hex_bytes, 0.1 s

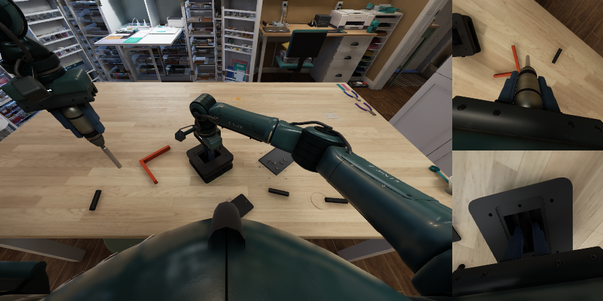R -62 459 387, 0 100 0, -60 0 80, 17. L -318 242 284, 1 100 -1, -94 1 -34, 33. Base. Head 0 48. Camera 1281, 0 74 67, 100 0 0

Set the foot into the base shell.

8037FB800800800800B5F800800800800800800FFF800800800800800
